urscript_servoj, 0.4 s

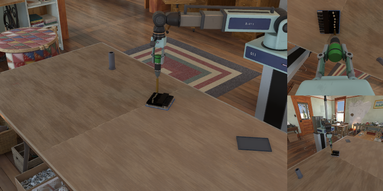R joints 38 93 89 89 5 -91 112, 569 -380 221, 7 5 -100, 50 -87 -1, 35. Torso joints 685. Base. Camera 1782 924 1040, -56 -66 -50, -76 65 -1
servoj([0.6630, 1.6223, 0.089, 0.089, 0.0883, -1.5956, 1.9583])
rq_move(162)
set_torso([0.685])
set_base([0.000, 0.000, 0.0000])

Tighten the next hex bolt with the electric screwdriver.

servoj([0.6999, 1.6194, 0.086, 0.086, 0.1491, -1.5841, 1.9237])
rq_move(201)
